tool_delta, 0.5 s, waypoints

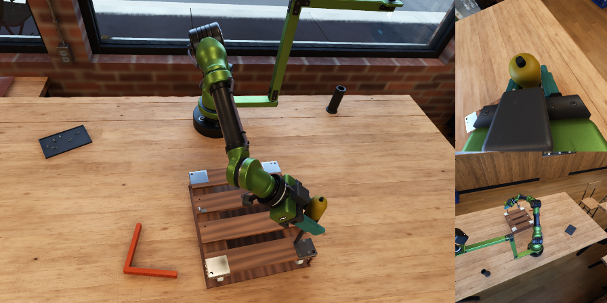R 247 577 330, 81 57 -11, -14 0 -99, 40. Camera 778, 6 74 67, 100 -8 0

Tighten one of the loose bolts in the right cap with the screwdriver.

R500500500502500499484
